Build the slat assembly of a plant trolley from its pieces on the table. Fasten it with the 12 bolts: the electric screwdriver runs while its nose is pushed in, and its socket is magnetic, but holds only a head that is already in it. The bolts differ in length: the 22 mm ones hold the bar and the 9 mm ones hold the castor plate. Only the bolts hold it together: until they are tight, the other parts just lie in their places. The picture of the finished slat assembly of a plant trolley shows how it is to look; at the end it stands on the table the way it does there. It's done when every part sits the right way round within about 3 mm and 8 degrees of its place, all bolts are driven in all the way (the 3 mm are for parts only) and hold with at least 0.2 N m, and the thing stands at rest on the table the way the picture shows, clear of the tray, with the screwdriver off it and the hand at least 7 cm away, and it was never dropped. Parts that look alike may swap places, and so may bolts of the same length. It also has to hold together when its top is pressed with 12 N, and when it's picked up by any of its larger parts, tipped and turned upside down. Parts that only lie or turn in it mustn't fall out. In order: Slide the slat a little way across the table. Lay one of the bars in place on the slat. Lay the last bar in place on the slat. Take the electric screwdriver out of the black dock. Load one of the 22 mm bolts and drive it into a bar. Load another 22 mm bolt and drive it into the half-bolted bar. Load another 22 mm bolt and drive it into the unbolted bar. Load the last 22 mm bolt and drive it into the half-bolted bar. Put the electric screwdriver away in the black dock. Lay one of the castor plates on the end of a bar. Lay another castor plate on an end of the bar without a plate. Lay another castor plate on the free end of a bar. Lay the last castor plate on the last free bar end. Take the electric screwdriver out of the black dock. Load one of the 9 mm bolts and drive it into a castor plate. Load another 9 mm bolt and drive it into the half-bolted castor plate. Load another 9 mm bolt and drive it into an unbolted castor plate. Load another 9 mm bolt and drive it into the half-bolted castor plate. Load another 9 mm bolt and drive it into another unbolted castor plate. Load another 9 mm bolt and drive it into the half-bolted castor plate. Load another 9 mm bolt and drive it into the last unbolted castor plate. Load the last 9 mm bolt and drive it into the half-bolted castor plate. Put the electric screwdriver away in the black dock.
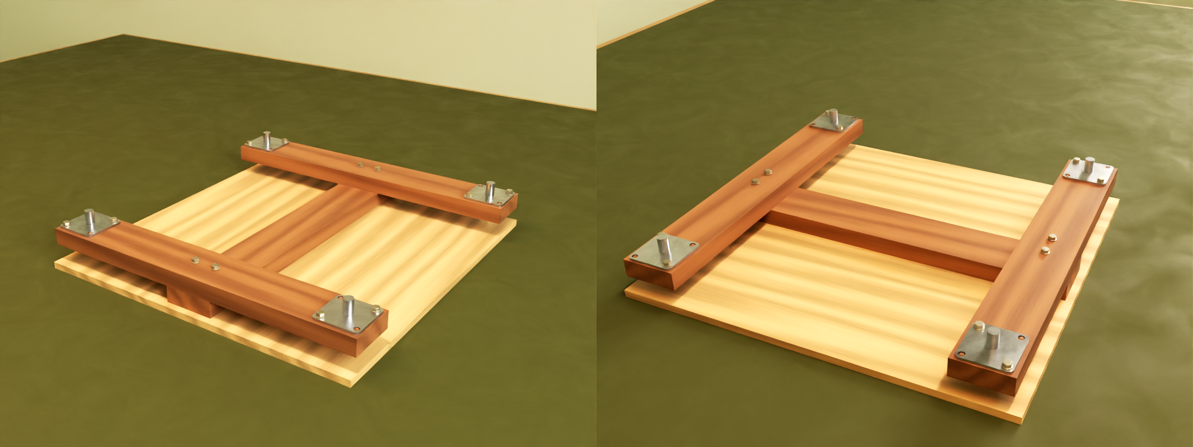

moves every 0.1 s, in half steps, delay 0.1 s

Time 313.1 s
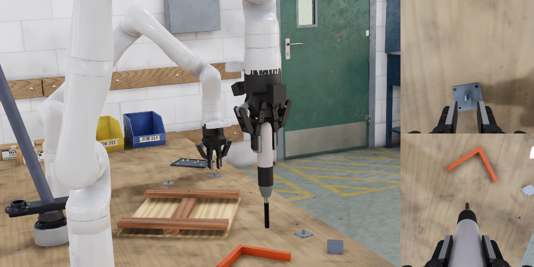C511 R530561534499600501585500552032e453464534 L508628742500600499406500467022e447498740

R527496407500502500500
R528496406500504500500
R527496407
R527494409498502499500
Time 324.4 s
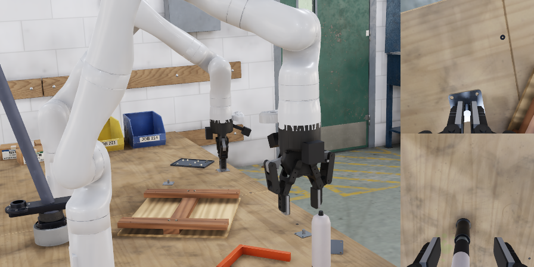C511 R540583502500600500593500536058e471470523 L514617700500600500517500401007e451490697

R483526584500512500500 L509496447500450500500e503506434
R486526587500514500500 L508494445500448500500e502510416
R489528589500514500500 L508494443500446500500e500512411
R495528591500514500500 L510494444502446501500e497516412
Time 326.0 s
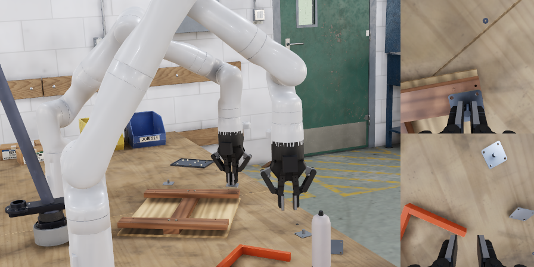C511 R548607574499600500600501495022e490479554 L519620670500600500593500463007e452501657

R540530581500514500500
R541532580501514498500
R534544566501512498500
R526560547500508500500
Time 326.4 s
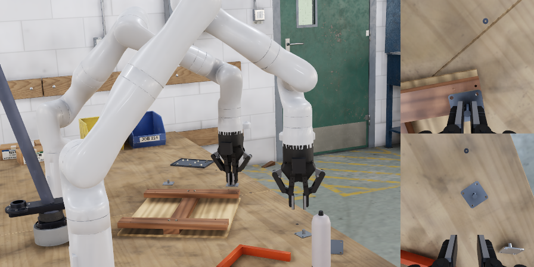C511 R558615593499600500599501484022e501491568 L519620670500600500593500463007e452501657

R515562526500504500500
R506550511
R502528501
hold
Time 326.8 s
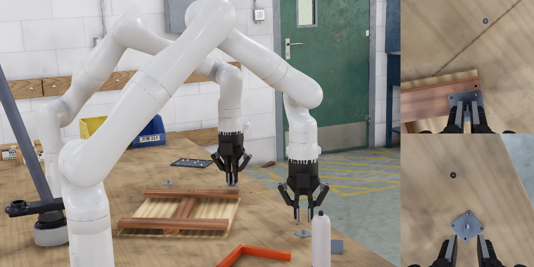C511 R561627598499600500598501481022e506498572 L519620670500600500593500463007e452501657

hold
R500498500
R500500500
hold
hold
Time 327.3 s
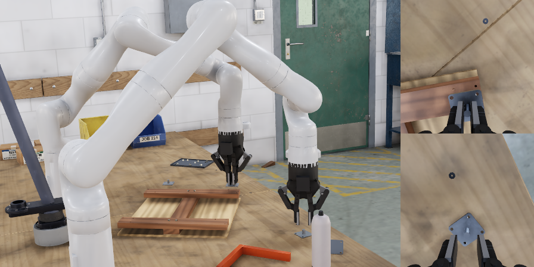C511 R561627598499600500598501481022e506498572 L519620670500600500593500463007e452501657

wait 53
R500508500 L500506500
R500520500 L500512500500498500500
R498530499 L500518500
R498528499500500500478 L502516501
R498518499 L499514502
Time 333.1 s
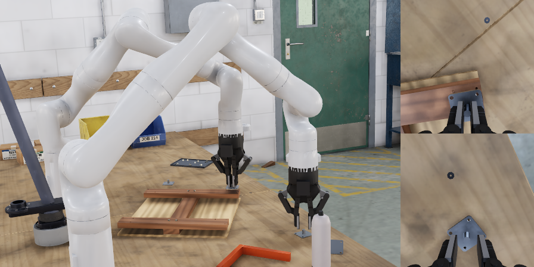C511 R561632598499600500598501481022e508500573 L519623670500600500593500464007e453502657

R500508500 L499510502
L500506500
L500504500
L501504498
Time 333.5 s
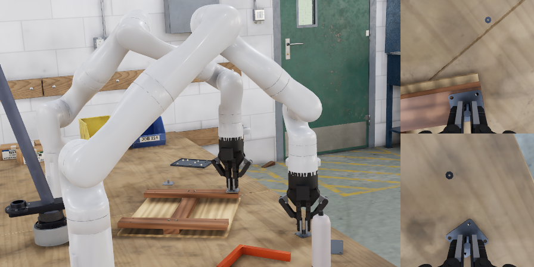C511 R561633598499600500598501481006e508500573 L519625670500600500593500464007e454503657

L500506500
L500506500
hold
L500506500
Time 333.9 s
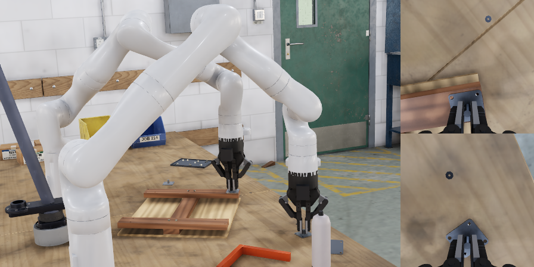C511 R561633598499600500598501481006e508500573 L519625670500600500593500464007e454503657

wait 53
R500494500 L500506500500500500514
R497474501
R493452501501490498500
R481438505500472500500 L500502500500500500497
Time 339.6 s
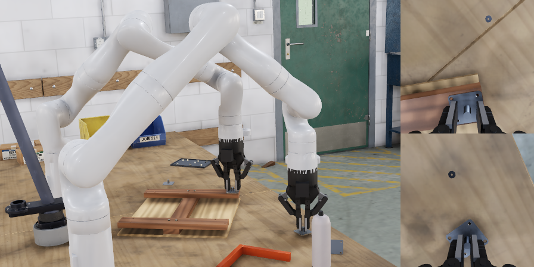C511 R560628598500600501599500484006e506497572 L519626670500600500593500464021e454503657

R466448503499458502500 L500500500
R461464506500450500500 L500492500
R459484505500446500500 L500484500
R458492507500446500500 L502474501
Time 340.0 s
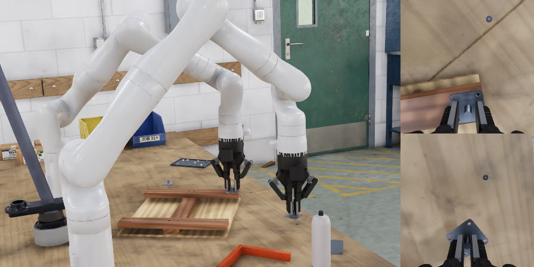C511 R553620599500600500599500515006e501491568 L519625670500600500593501464019e454503657

R458492507500446500500e482482492 L500466500
R460492507500446500500 L497456501
R458492508499446502500 L492448508500500500505
R460492507499446502500 L473448528e469462513
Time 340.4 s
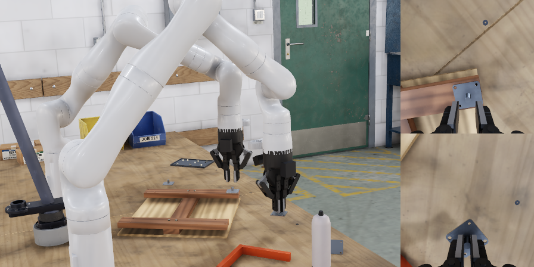C511 R544618601500600500585500553006e497487565 L519617670500600500593500464019e451499658

R459494505499446502500 L453458550500500500504
R459494505500446500500 L443480565
R460494507500446500500 L437502574
R458494507500446500500 L433512574
